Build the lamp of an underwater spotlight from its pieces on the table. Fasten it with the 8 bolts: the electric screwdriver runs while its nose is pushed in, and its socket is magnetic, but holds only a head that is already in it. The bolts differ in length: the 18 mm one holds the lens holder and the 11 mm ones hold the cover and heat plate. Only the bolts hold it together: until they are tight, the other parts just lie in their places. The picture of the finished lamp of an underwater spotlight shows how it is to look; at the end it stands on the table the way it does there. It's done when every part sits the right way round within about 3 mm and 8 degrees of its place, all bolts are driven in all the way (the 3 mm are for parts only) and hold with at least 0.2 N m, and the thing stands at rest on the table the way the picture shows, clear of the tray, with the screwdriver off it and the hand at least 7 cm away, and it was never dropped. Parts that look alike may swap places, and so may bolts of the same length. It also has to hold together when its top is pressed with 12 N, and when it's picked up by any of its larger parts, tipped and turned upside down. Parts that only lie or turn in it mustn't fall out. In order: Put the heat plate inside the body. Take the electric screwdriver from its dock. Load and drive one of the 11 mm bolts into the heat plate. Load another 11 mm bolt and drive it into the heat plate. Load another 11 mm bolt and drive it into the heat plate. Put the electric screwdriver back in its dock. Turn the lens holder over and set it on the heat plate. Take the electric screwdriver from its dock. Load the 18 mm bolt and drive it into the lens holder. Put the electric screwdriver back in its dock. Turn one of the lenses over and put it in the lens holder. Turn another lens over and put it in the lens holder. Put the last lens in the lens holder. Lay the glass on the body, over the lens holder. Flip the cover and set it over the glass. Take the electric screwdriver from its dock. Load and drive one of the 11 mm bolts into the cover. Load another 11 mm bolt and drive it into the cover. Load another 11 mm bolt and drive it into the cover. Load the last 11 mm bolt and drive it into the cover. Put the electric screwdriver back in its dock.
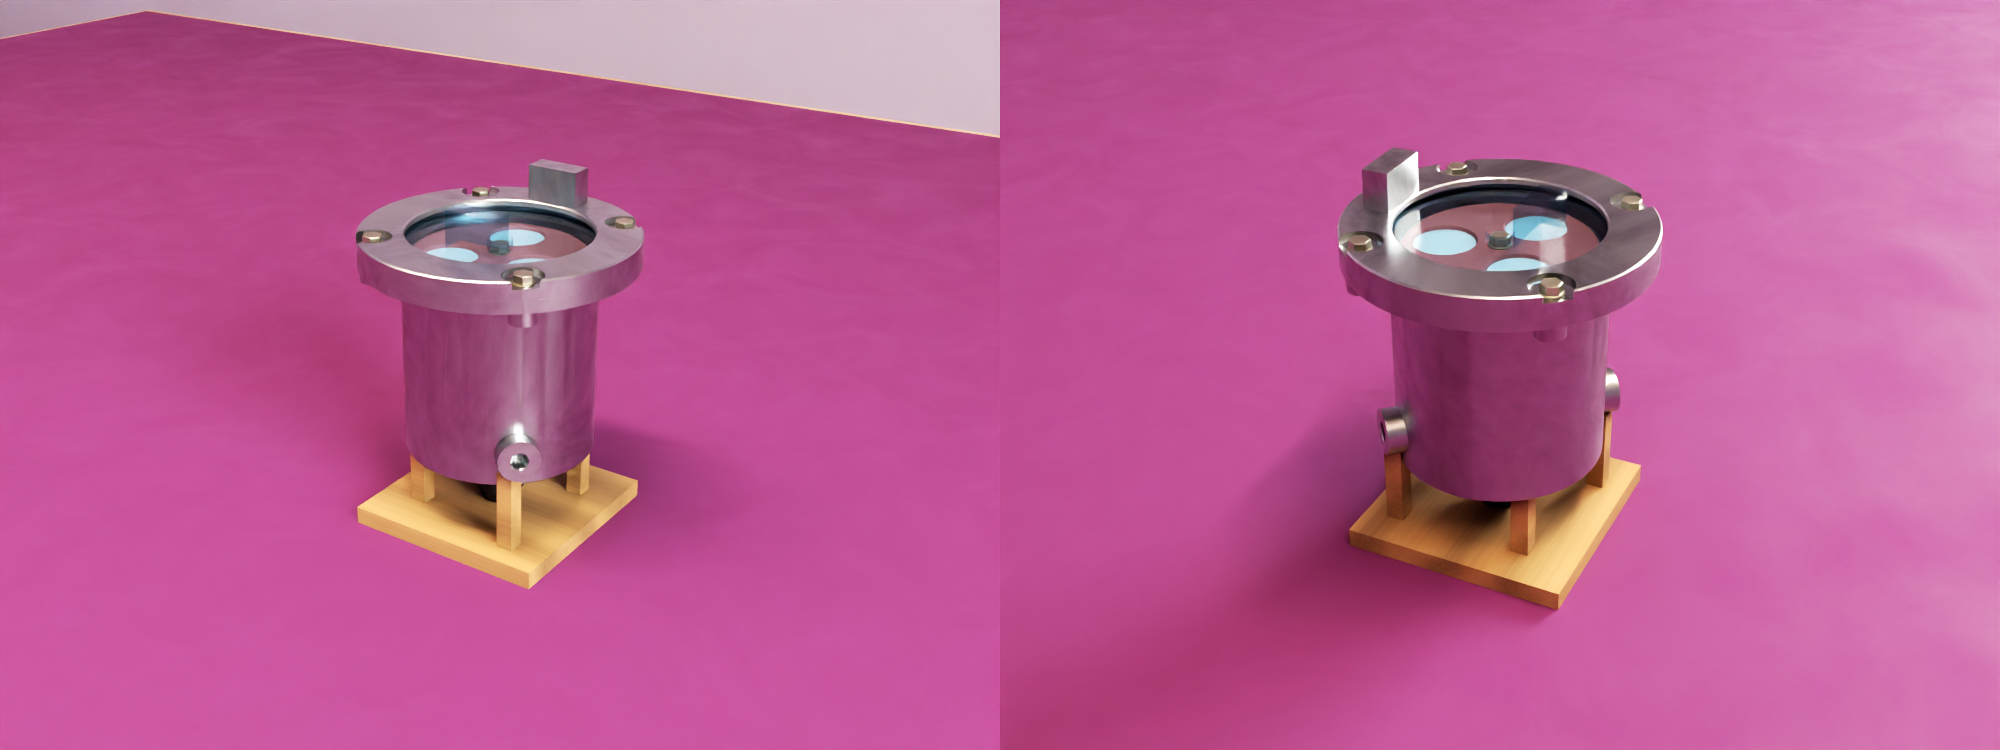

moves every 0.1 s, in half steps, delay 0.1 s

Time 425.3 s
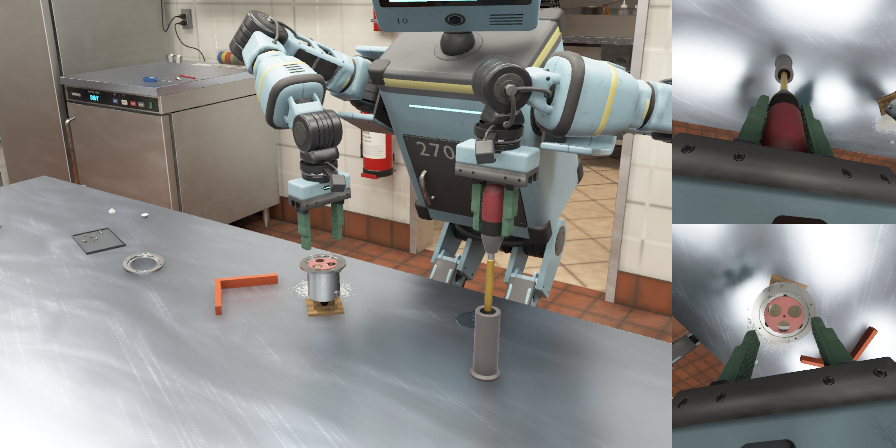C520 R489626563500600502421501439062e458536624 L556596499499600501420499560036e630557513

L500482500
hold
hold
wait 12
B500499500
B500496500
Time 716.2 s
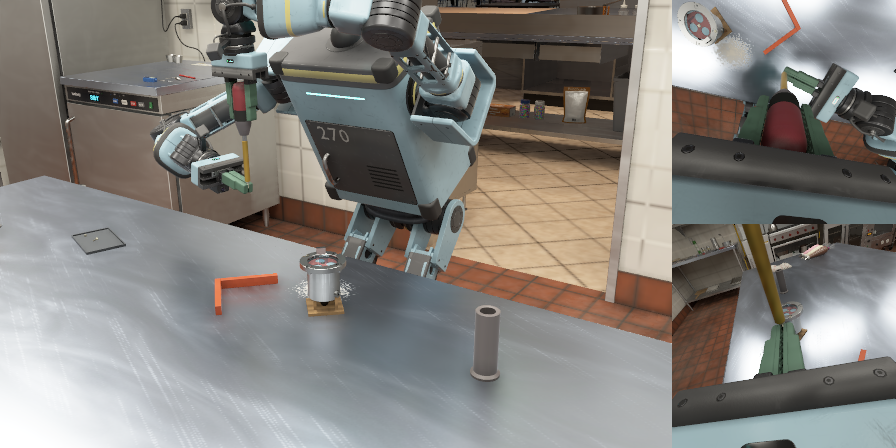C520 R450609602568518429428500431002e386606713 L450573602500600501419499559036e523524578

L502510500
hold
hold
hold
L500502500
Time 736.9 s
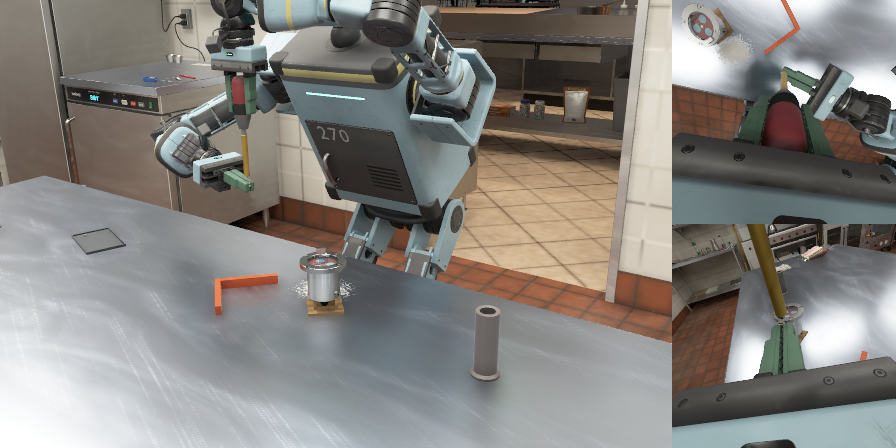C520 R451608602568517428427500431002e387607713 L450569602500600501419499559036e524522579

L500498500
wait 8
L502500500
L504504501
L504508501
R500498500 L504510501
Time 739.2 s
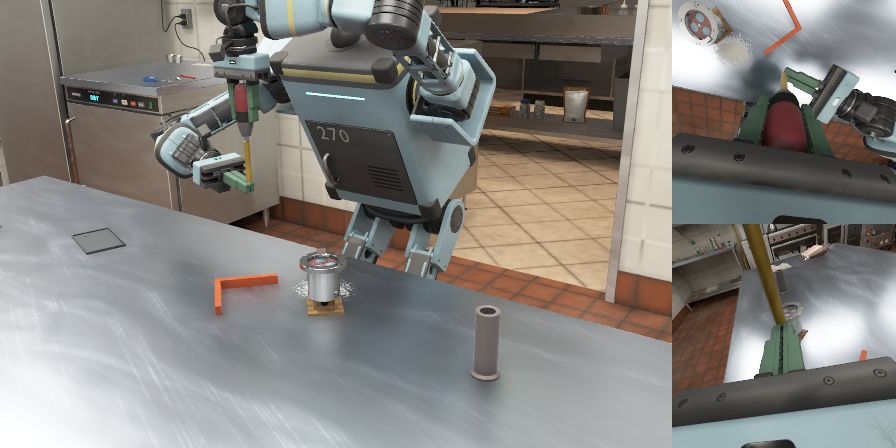C520 R451609602568518429427500431002e387607713 L451573602499600501419499559036e525523578

L502504500
L500500500
L500496500
L500494502
L500496502e499494506
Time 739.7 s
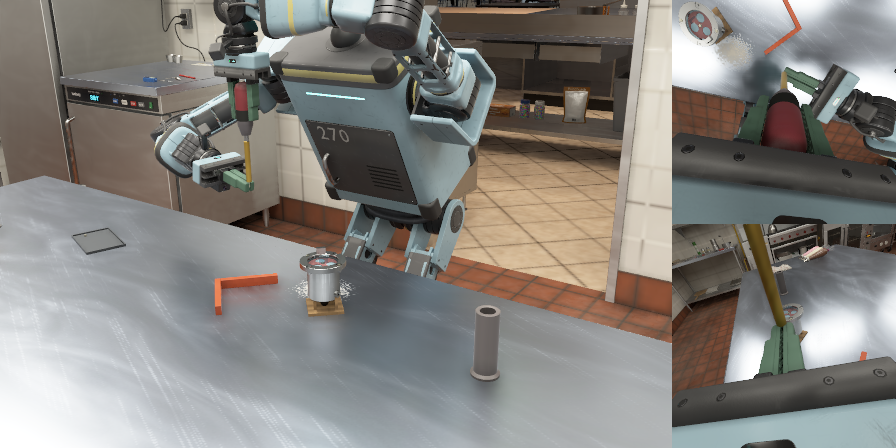C520 R451608602568517428427500431002e387607713 L451572602499600501419499559036e525523578

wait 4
R500502500500500500514
R500502500500500500512
hold
hold
hold
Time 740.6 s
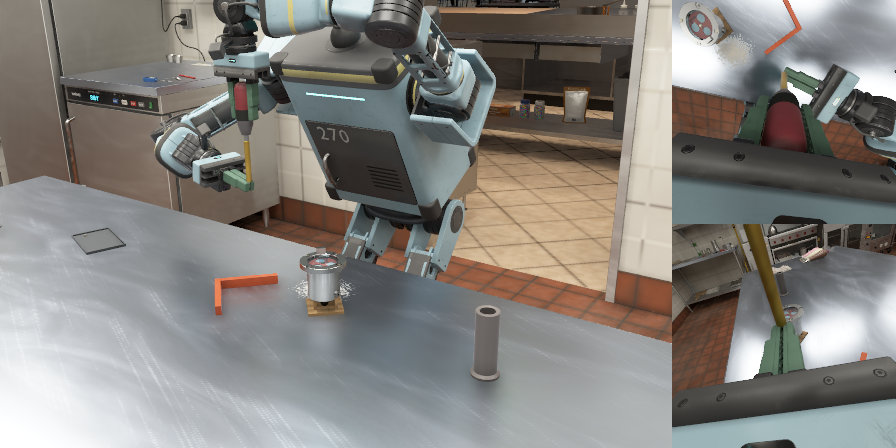C520 R451608602568516428427500431002e387607713 L451572602500600501419499559036e525523578

hold
L500496500
hold
L500496500
L500492500
L500484500
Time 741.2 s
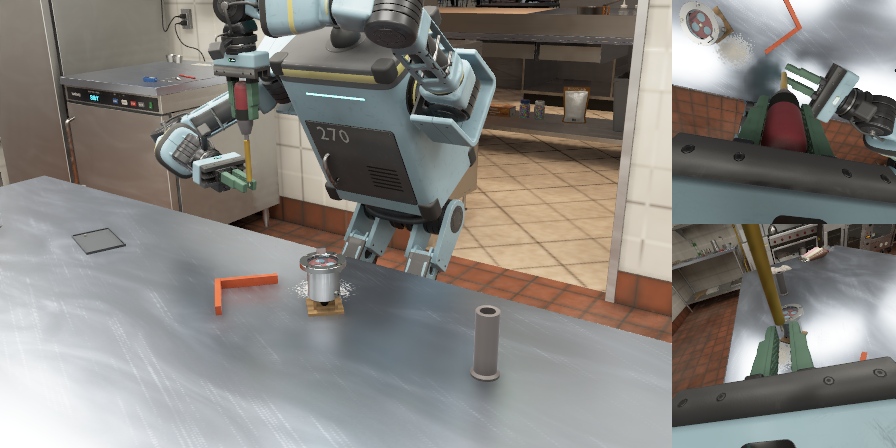C520 R451608602568517428427500431014e387607713 L451572602500600501419499559036e525523578

L500476500
L500474500
L500478500
L500484500
hold
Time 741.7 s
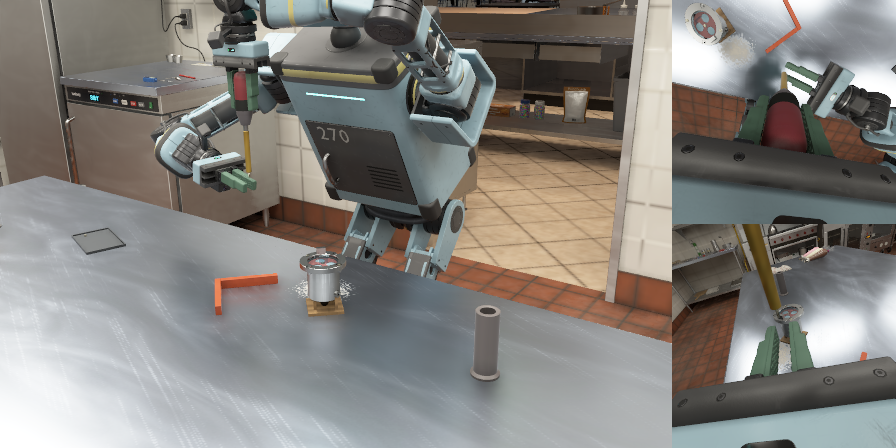C520 R451608602568516428427500431014e387607713 L451567602500600501419499559036e525521580

hold
hold
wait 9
R498500502
R491498507 L504500497
R482498517502500502500 L506502497
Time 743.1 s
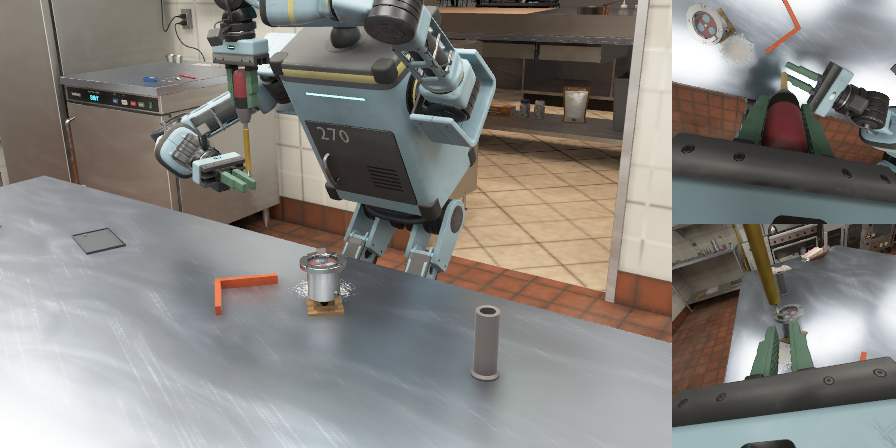C520 R451608602568517428427500431014e387607713 L451566602500600501420499559036e525521580

R463502532505500503500 L511504492
R442508544509500507500 L515506490
R425520550516500512500e487458559 L520510485
R417528550523500515500 L525512482e528500483
R413532550525502518500 L533516477
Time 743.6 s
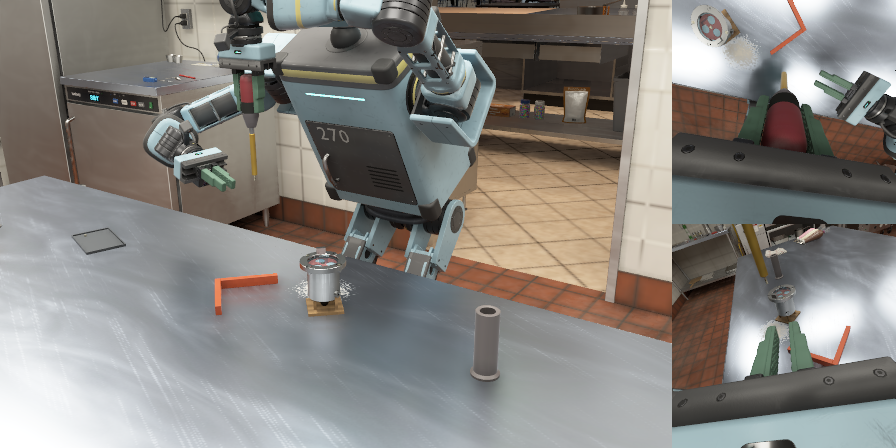C520 R436611613566528430427501431014e385601725 L455569599500600501419499559036e528522577

R411534551525502520503 L536520474
R409538551527502520500 L538524472
R409538549527502518497 L538520472
R409536549527502518500 L538520472e540510482
R409534551527502520500 L538520472
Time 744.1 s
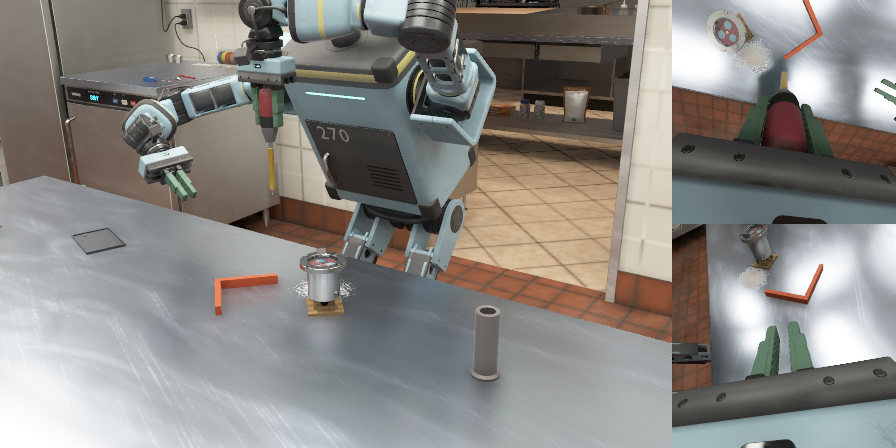C520 R411621626558555440425505434013e384590736 L465575592500600501419499559036e538525570

R409536553528504522500 L538520474
R411536551525504520500 L538518474
R409536551525504520500 L538520474
R407536551527504520503 L538520474e541510488
R409536551527504520500 L536520474500500498500
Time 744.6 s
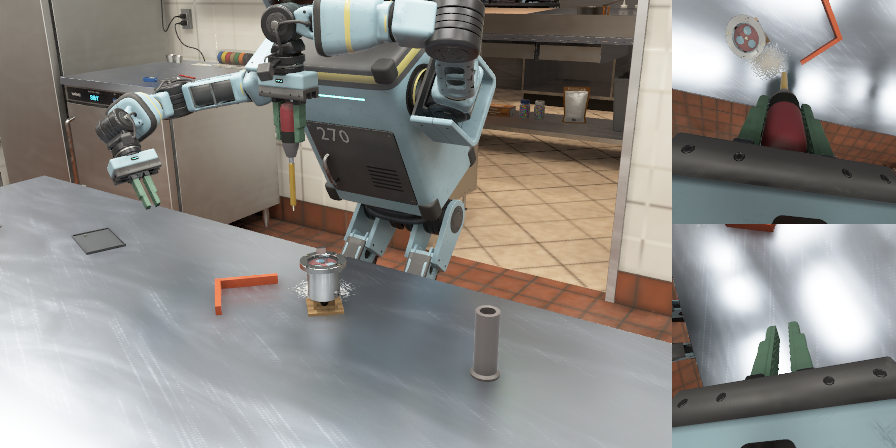C520 R386630641543578455422507438013e384585740 L476581584500600501419499559036e550529565

R409536551526504522495 L536520474
R409536551526504522500 L538522474
R407534551526504522495 L540522473
R410532549526504522500e493494483 L540520473
R412532548526504522500 L536518474
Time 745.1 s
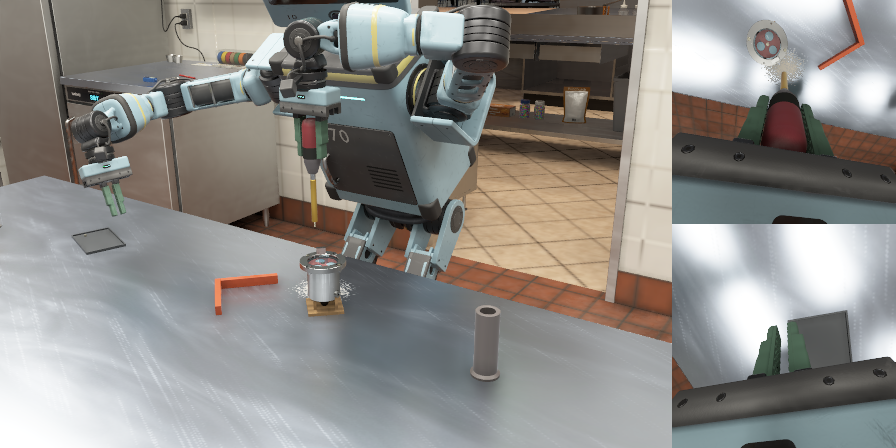C520 R360640655524594475418506443010e383585738 L486587577500600501419500559036e561533562

R411530551524504523500 L531518477e534512497
R411530551524504523500 L525518480
R418532547522504521500 L522518484
R432534541517504518500 L517516489
R456536529512502512500 L511510494
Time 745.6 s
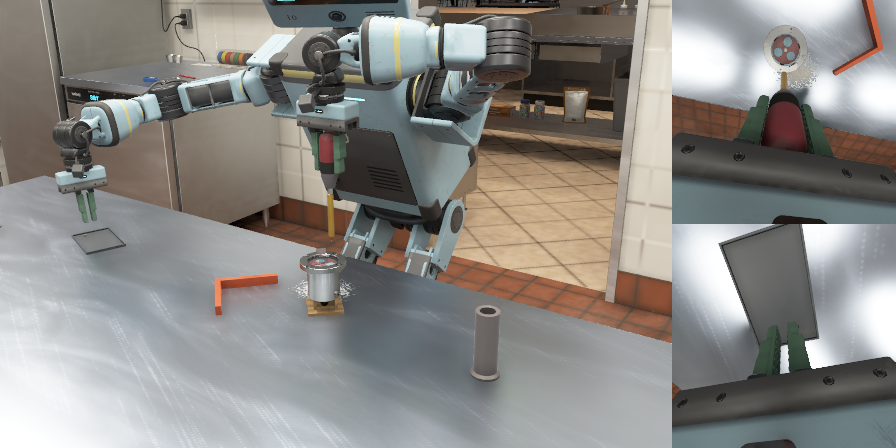C520 R337648669505600495415502447010e381585733 L494593571500600501419500559036e570537560

R476536516507500509500 L506508497
R491528506
R498516500 L502502500
R502508498
L500498500
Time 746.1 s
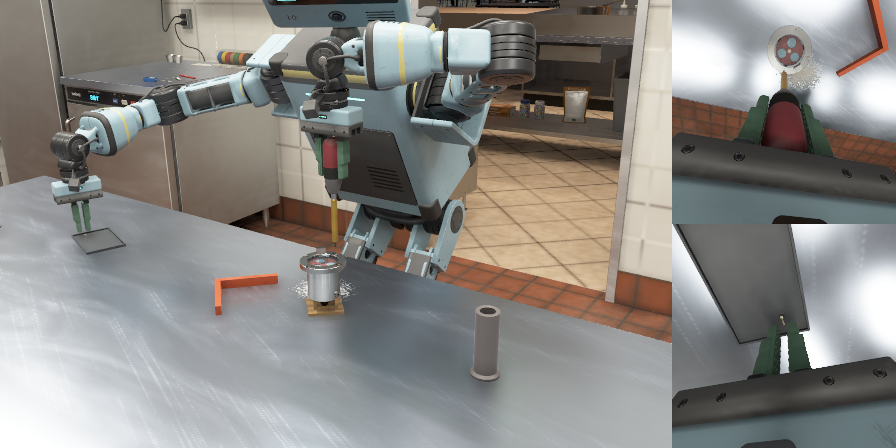C520 R332655672500600500415500447010e381587730 L495595570500600501419500559036e571539560

hold
hold
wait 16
R498500500507500503500 L500502500
R498500500516500510500 L500506502
R500500498527500516500 L502510502
